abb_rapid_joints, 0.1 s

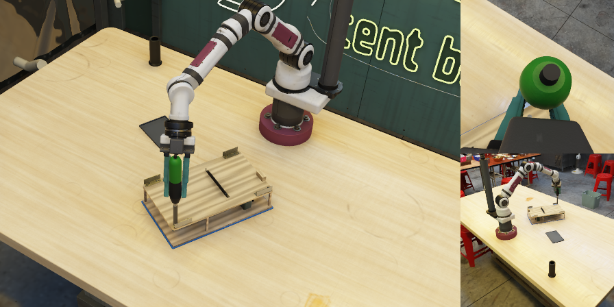R joints 10 41 77 21 47 -73, 589 -16 191, 48 27 -84, 50 -87 0, 30. Camera 1498 624 1301, -66 -36 -66, -52 85 5
MoveAbsJ [9.9,40.6,77.2,20.9,46.6,-73.2], vmax, fine, tool0;
g_MoveTo 30.3;

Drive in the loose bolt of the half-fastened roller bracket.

MoveAbsJ [9.9,40.3,77.2,20.7,46.9,-73.2], vmax, fine, tool0;
g_MoveTo 0.0;
